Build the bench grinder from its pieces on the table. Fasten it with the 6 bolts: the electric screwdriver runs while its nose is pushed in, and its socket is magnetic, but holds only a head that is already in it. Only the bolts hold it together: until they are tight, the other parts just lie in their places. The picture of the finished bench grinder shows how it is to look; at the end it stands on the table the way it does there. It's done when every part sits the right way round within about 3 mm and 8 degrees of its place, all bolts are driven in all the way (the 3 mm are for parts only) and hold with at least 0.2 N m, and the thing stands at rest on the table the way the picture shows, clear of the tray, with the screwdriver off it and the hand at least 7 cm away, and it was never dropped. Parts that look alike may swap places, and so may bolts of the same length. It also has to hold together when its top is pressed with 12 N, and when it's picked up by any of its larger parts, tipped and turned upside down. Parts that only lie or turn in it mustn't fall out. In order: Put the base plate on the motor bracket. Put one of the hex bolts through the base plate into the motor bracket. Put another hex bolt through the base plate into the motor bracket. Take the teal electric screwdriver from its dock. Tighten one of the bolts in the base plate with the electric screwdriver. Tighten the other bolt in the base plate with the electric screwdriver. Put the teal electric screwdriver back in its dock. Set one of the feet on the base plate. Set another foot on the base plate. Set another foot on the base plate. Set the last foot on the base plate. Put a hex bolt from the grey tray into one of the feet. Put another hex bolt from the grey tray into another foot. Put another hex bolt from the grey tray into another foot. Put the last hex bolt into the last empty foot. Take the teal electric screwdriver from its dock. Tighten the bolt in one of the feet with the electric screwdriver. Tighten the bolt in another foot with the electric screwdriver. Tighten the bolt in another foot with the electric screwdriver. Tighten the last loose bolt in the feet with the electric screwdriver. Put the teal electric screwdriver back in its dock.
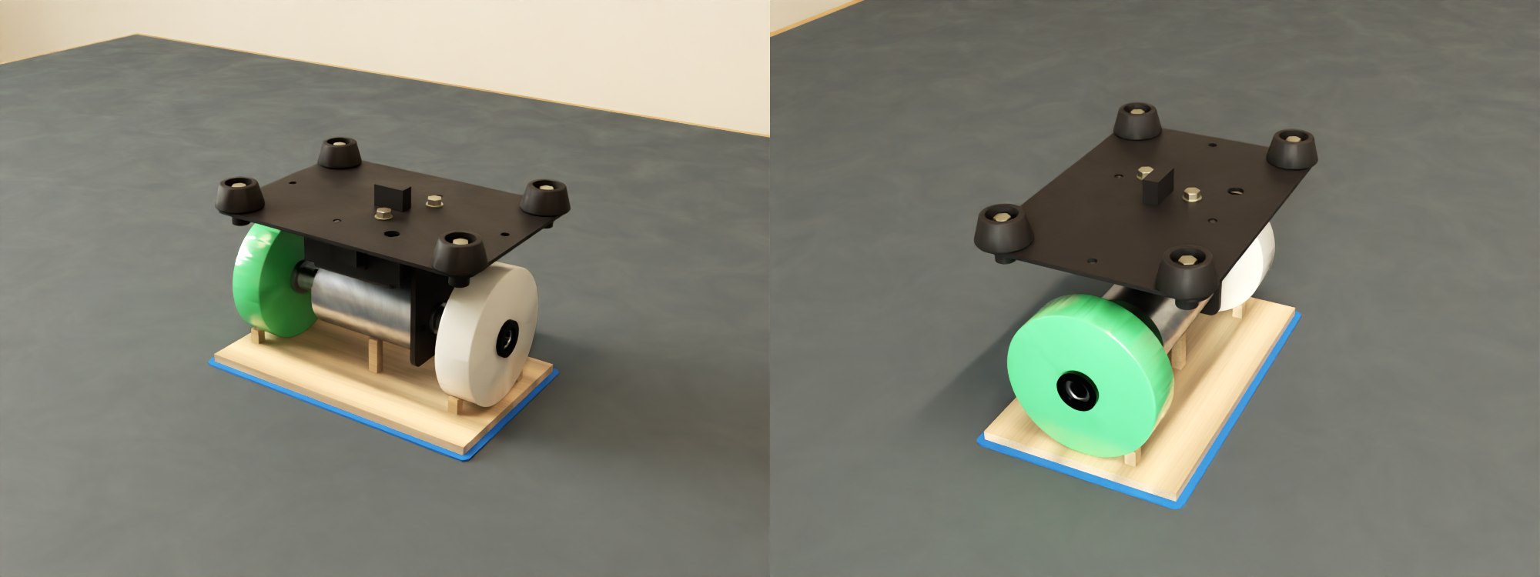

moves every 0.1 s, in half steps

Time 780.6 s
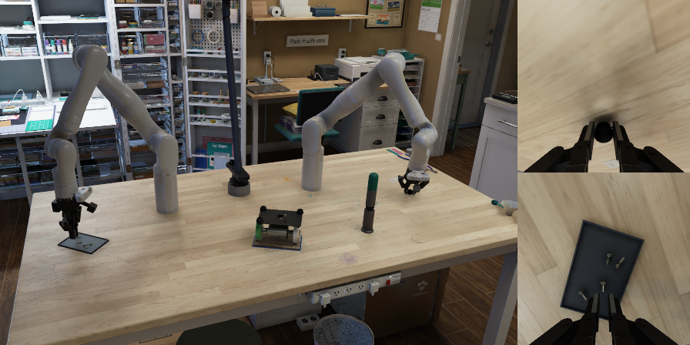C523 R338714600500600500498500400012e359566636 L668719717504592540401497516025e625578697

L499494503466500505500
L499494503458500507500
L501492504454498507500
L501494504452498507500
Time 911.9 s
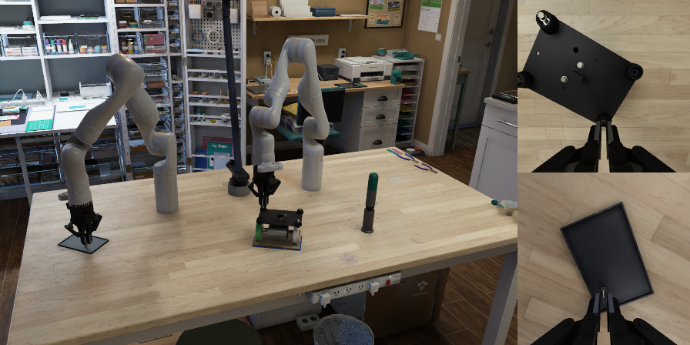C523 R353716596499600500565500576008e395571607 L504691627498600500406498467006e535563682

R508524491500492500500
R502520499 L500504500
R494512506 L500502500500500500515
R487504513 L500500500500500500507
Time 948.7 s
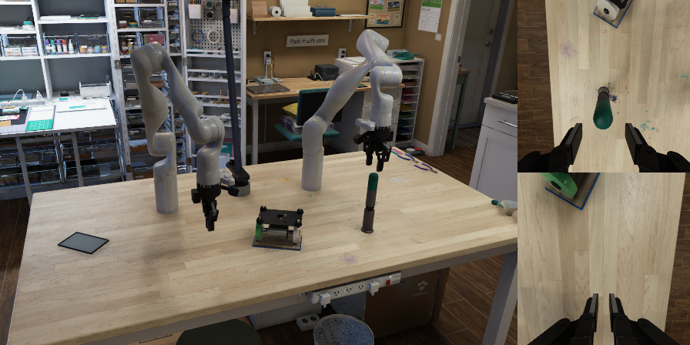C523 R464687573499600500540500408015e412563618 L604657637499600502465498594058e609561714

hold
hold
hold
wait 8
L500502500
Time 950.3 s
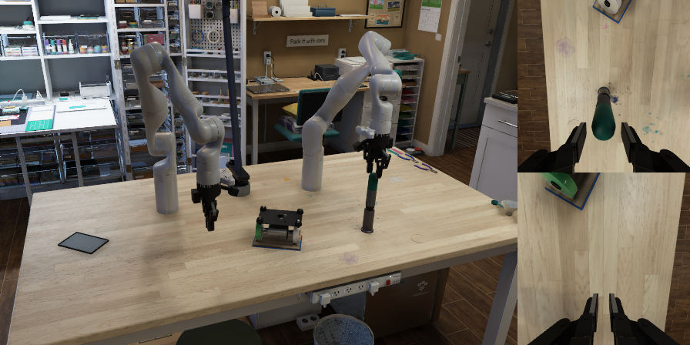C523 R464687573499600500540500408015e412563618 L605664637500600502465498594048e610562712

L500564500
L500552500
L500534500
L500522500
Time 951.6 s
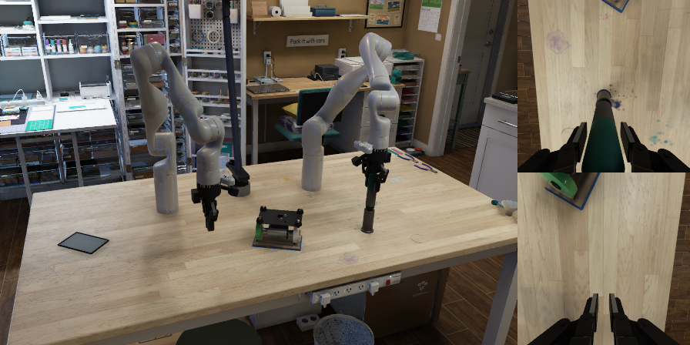C523 R464687573499600500540500408015e412563618 L605678637500600502465498594046e610563707

hold
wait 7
L500500500500500500460
L500500500500500500460
L500500500500500500460
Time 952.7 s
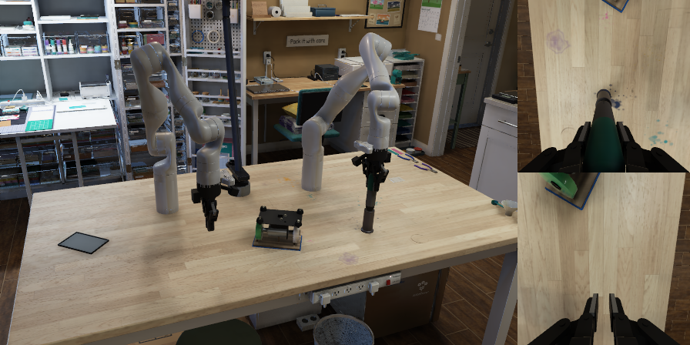C523 R464687573499600500540500408015e412563618 L605678637500600502465498594036e610563707

L500500500500500500464
hold
L500486500
L500466500
L500434500
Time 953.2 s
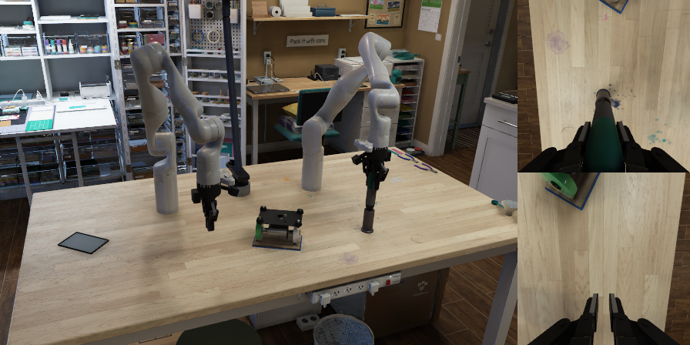C523 R464687573499600500540500408015e412563618 L605675637500600502465498594036e609562708

L501410497
L501396497
L501392496
L479404494500496500500
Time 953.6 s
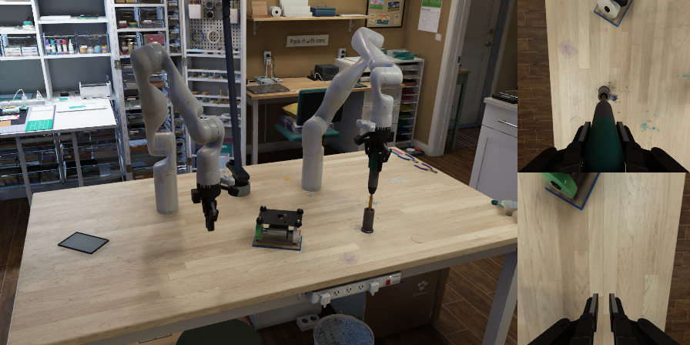C523 R464687573499600500540500408015e412563618 L605655637499600502465498594036e603558714

L448422490500488500500
L417450483502482499500
L400474478502478499500
L394494478500476500500
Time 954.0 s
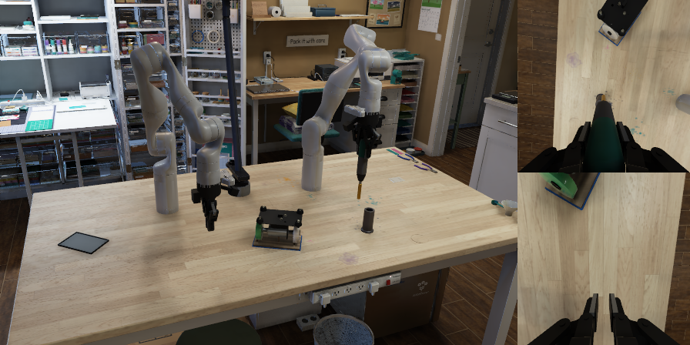C523 R464687573499600500540500408015e412563618 L590644634499600503454497589036e594555711

L393494474498476501500e470496472
L393494476498476501500
L394494478500476500500
L396498479500478500500
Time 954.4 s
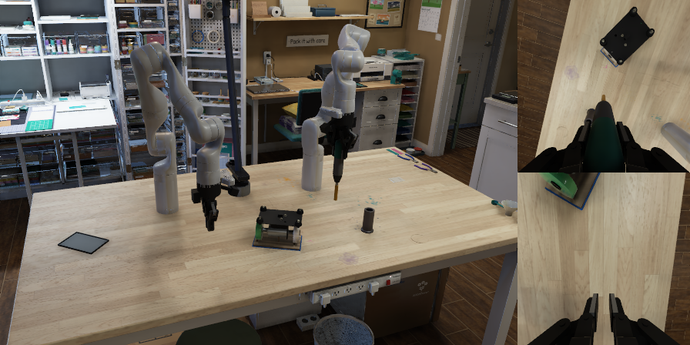C523 R464687573499600500540500408015e412563618 L567644629499600502439498579036e588555704

L401502480498482501500
L412510482498488501500
L420510486498492501500
L437512489
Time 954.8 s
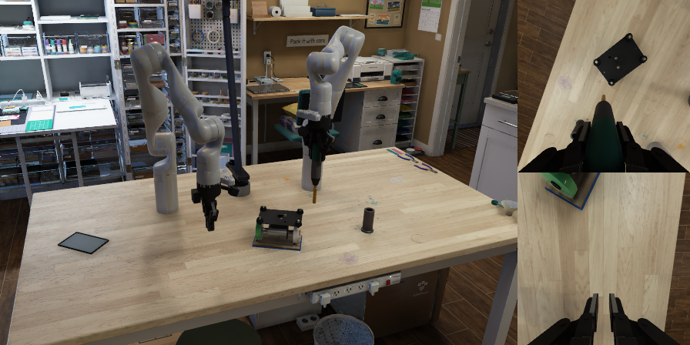C523 R464687573499600500540500408015e412563618 L548646625499600502431498572036e582556696

L453512490
L473510494
L489502497
hold
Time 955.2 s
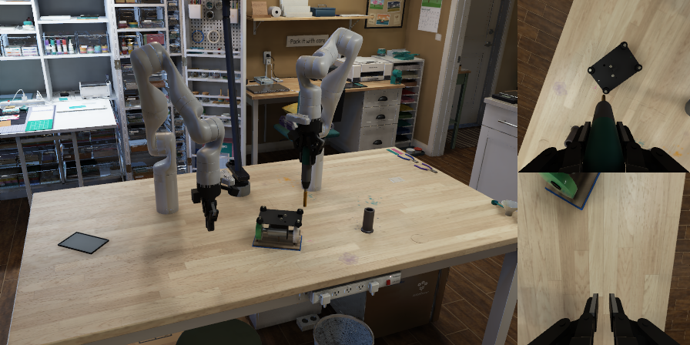C523 R464687573499600500540500408015e412563618 L542648624499600502431498572036e580557692

hold
hold
hold
L500498500
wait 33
L496500499
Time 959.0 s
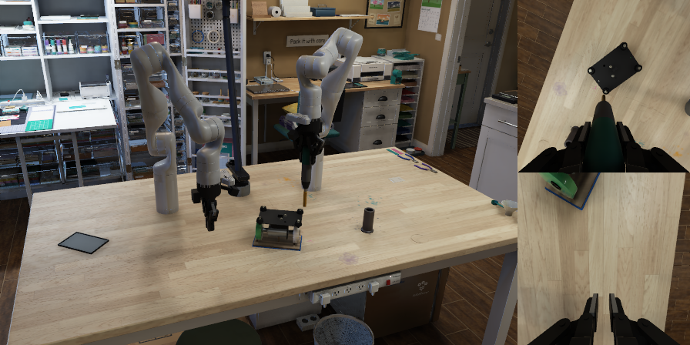C523 R464687573499600500540500408015e412563618 L542648624499600501431498572036e580557692

L489502497500502500500
L482502497500504500500
L482502497500504500500
L489502497500504500500
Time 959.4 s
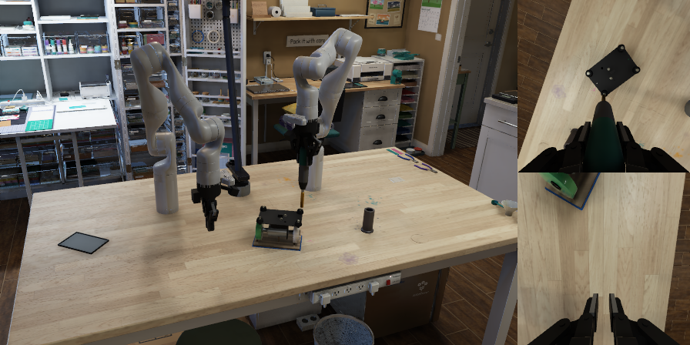C523 R464687573499600500540500408015e412563618 L539649624499600501432498573036e579557691

L496500499
L498498501
L498500501
L500502500
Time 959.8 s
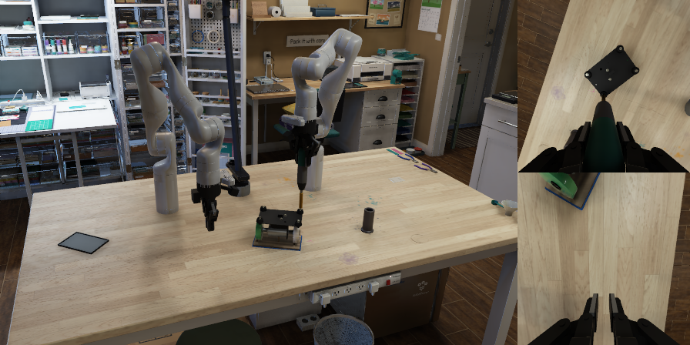C523 R464687573499600500540500408015e412563618 L538649623499600501433498574036e579558690

L500502500
L500502500
L500502500
L499502498
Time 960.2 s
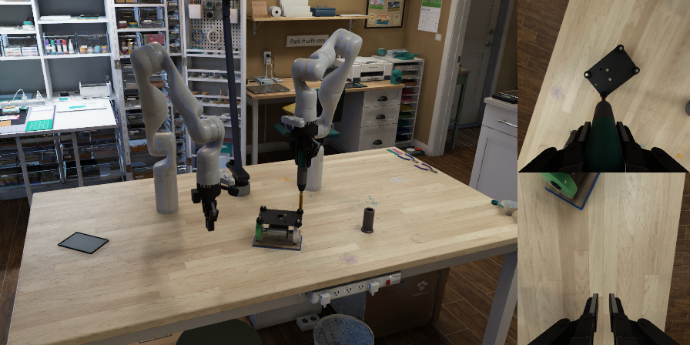C523 R464687573499600500540500408015e412563618 L538650623499600502433498574036e579558690

L497500499
L497500499
hold
hold
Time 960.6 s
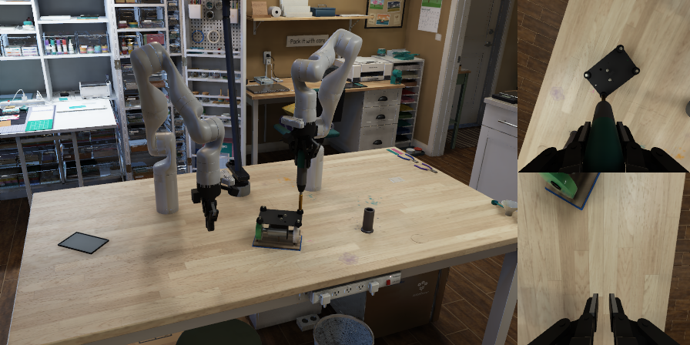C523 R464687573499600500540500408015e412563618 L538651623499600502433498574036e579558689

hold
hold
Le471488514
hold
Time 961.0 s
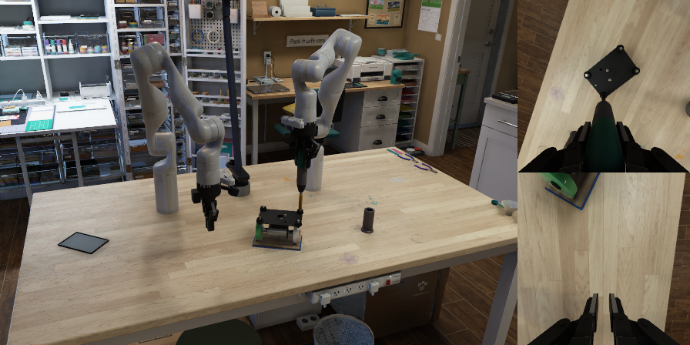C523 R464687573499600500540500408015e412563618 L538651623499600502433498574036e577557690

hold
hold
L500500500
L500504500
L500508500
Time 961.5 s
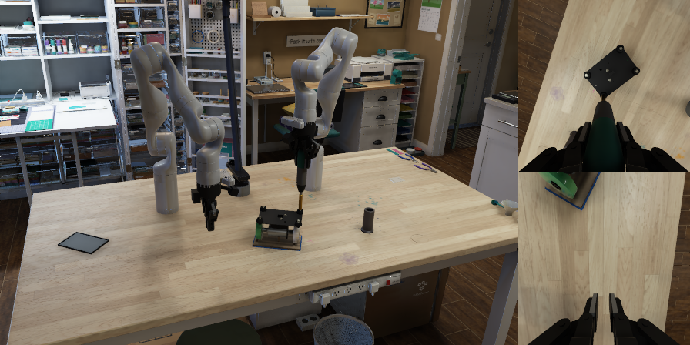C523 R464687573499600500540500408015e412563618 L538651623499600502433498574036e575557691

L500512500
hold
L500510500
hold
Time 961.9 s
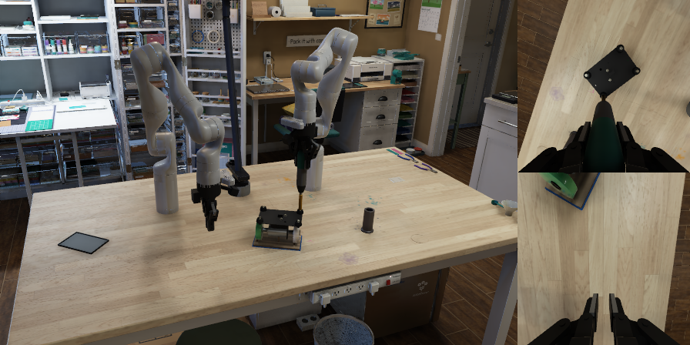C523 R464687573499600500540500408015e412563618 L538652623499600502433498574036e575557691

hold
L502510499
hold
hold
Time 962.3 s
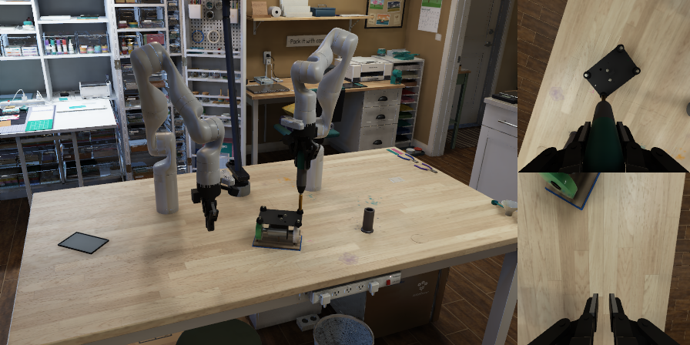C523 R464687573499600500540500408015e412563618 L538652623499600502433498574036e575557691

L501510502
hold
L500510500
hold
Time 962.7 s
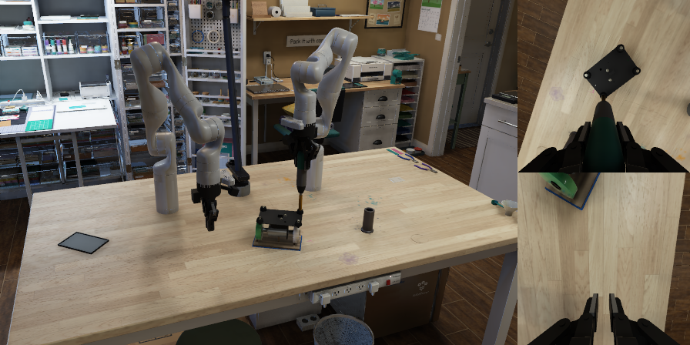C523 R464687573499600500540500408015e412563618 L538652623499600502433498574036e575557691

L502512499
hold
hold
L500512500
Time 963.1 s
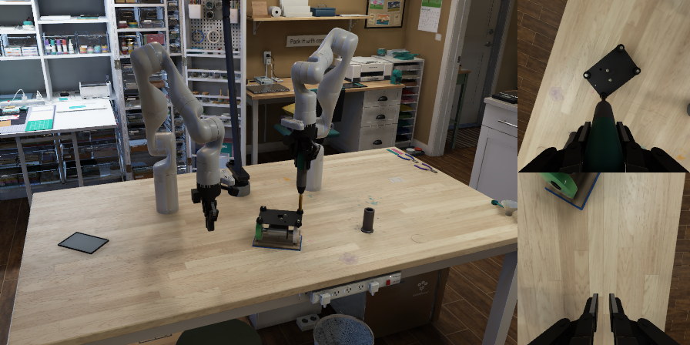C523 R464687573499600500540500408015e412563618 L538652623499600502433498574036e575557691

hold
L500512500
hold
L502514499
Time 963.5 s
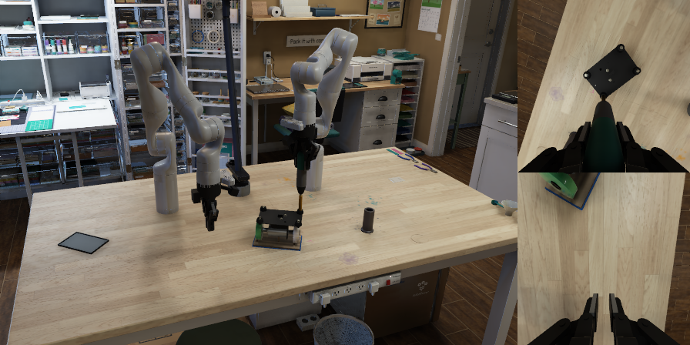C523 R464687573499600500540500408015e412563618 L537653623499600502433498574036e575557690

hold
L503514501
hold
hold
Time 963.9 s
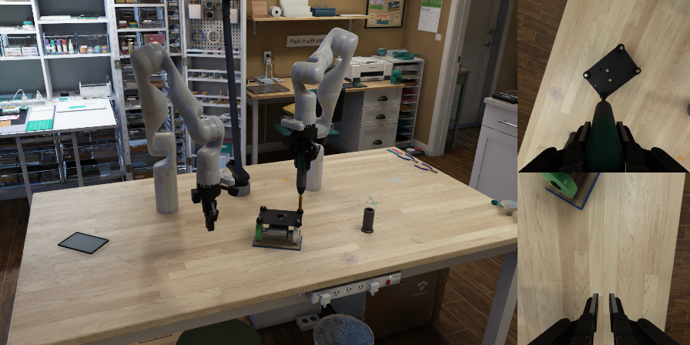C523 R464687573499600500540500408015e412563618 L538653623499600502433498574036e575557691

L500514500
hold
hold
hold
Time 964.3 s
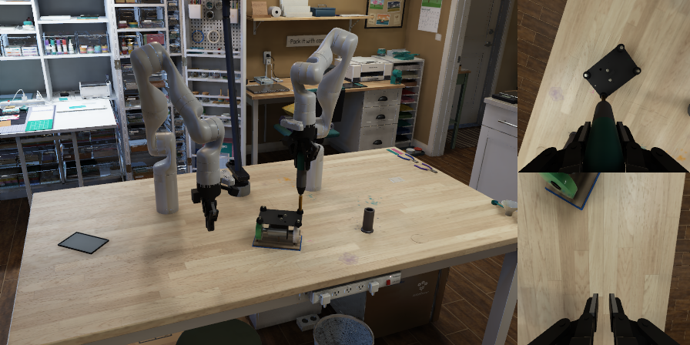C523 R464687573499600500540500408015e412563618 L537653623500600502433498574036e575557691

hold
hold
hold
hold
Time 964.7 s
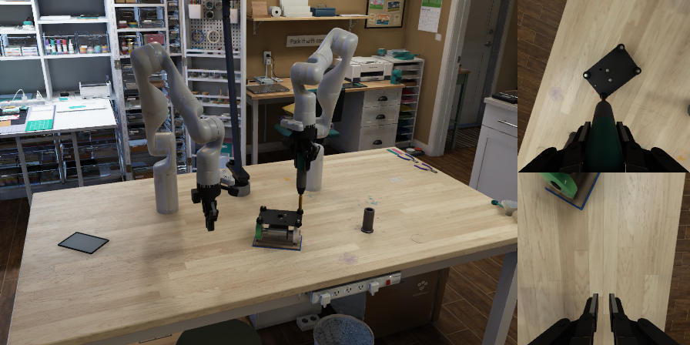C523 R464687573499600500540500408015e412563618 L537653623499600502433498574036e575557690

hold
hold
hold
hold
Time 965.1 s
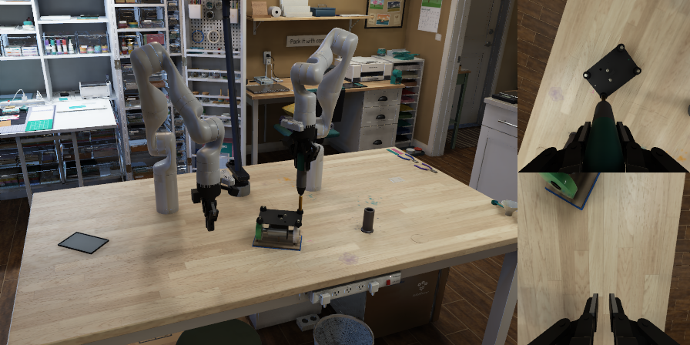C523 R464687573499600500540500408015e412563618 L538653623499600502432498574036e575557691

hold
hold
hold
Le448484521
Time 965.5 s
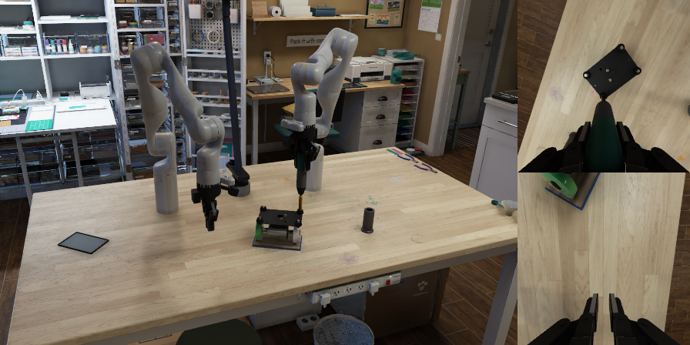C523 R464687573499600500540500408015e412563618 L538653623499600502433498574036e575557690

hold
hold
hold
hold
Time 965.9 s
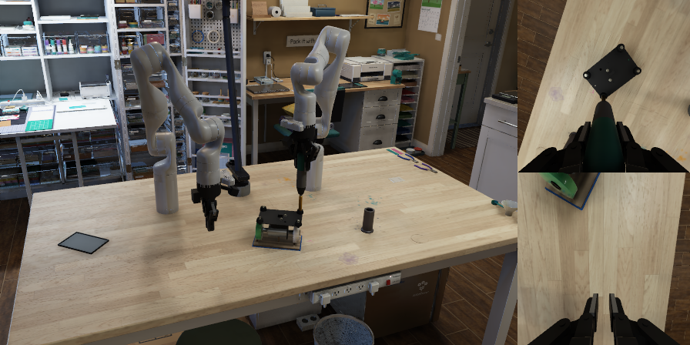C523 R464687573499600500540500408015e412563618 L538653623499600502433498574036e568555693

L502504499
L503492501
L499480503
L490468503500498500500
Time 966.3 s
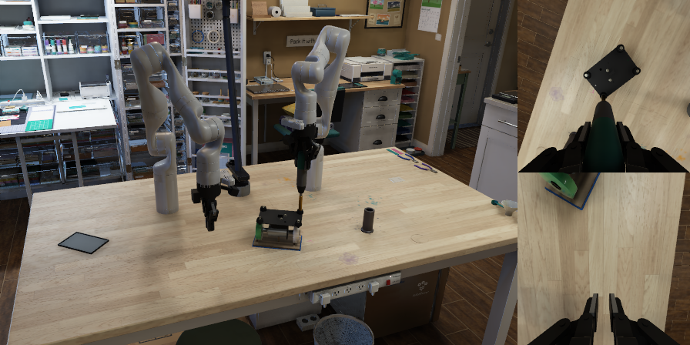C523 R464687573499600500540500408015e412563618 L538651623499600501433498574036e569555694

L470460506500494500500
L445478512500488500500
L428496517500482500500
L419498516500480500500
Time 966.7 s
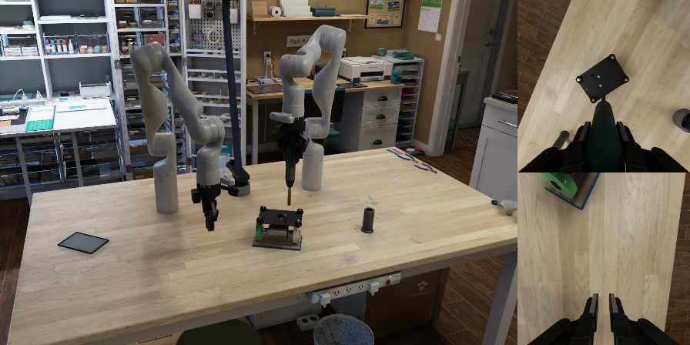C523 R464687573499600500540500408015e412563618 L525647626499600501426498567036e565554694

L421498515500482500500
L423500517500484500500
L433500513501486502500
L449500510501488502500
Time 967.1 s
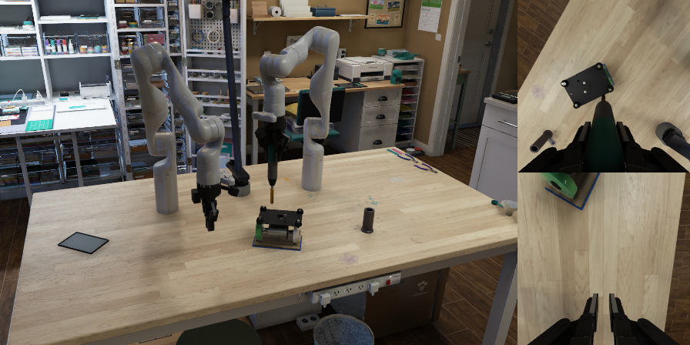C523 R464687573499600500540500408015e412563618 L511648629499600501418498558036e558555692

L470500506501492502500
L484498503
hold
L500496500500500500500
hold
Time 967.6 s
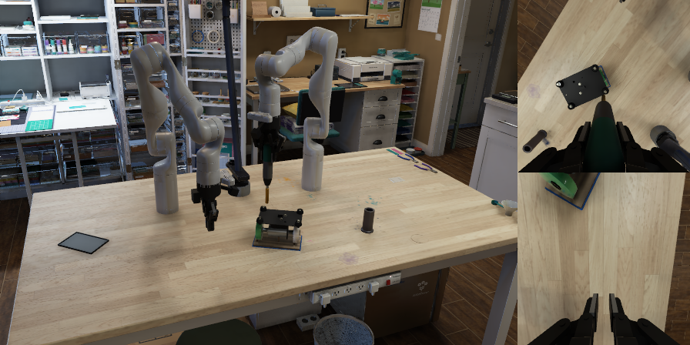C523 R464687573499600500540500408015e412563618 L508648629498600502417497556036e557556691

hold
hold
L500498500
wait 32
L495498497500498500500
L489500493500496500500
L485502492500494500500
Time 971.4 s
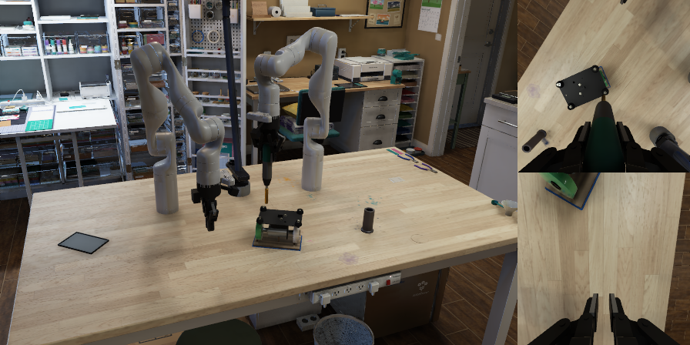C523 R464687573499600500540500408015e412563618 L507648629498600501416498555036e556556690

L485502492500494500500
L490502495
hold
hold
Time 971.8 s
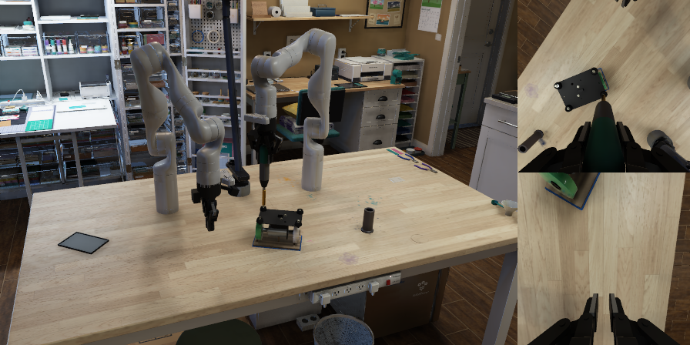C523 R464687573499600500540500408015e412563618 L505649628498600502415498552036e555557688

L500498500
L500500500
L500502500
L500502500
L499502498
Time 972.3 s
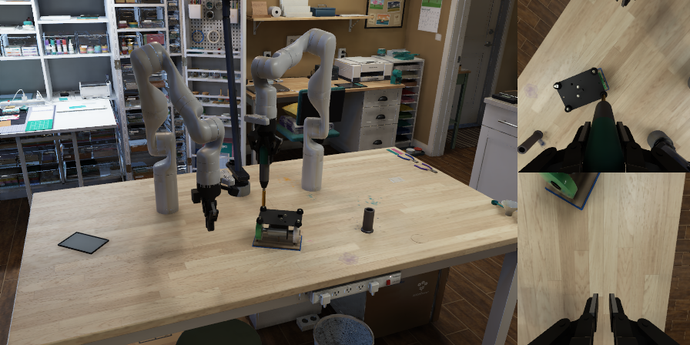C523 R464687573499600500540500408015e412563618 L505650628498600501415498552036e555557688

L499502498
L497502499
hold
hold
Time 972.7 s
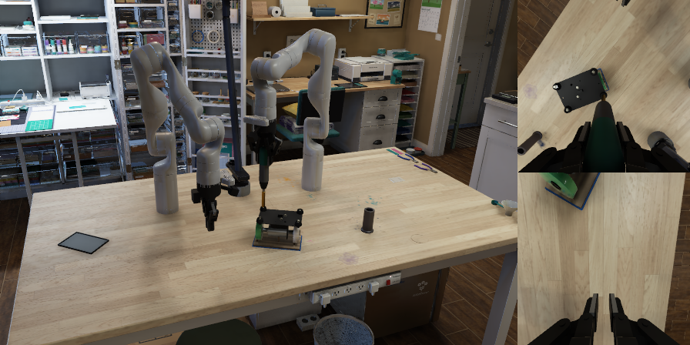C523 R464687573499600500540500408015e412563618 L504651627498600501415498552036e554557687

hold
hold
hold
Le488498508
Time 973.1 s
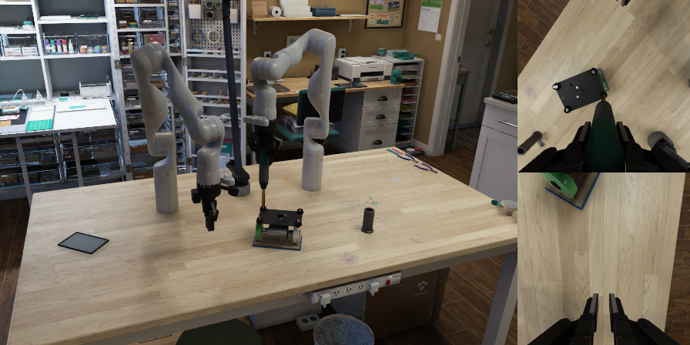C523 R464687573499600500540500408015e412563618 L504651627498600501415498552036e554557687

hold
hold
hold
L500500500
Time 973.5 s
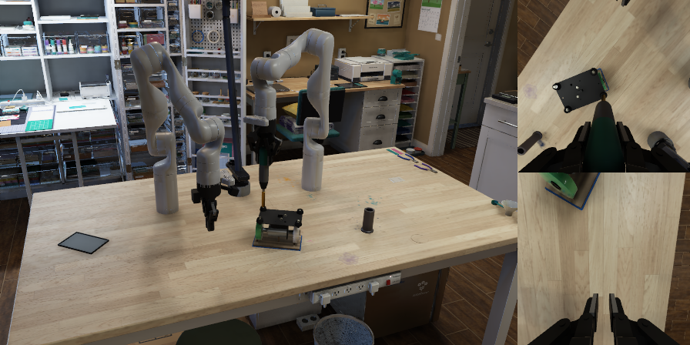C523 R464687573499600500540500408015e412563618 L504651627498600501415498552036e553557688

L500504500
L500508500
L500510500
L502512499
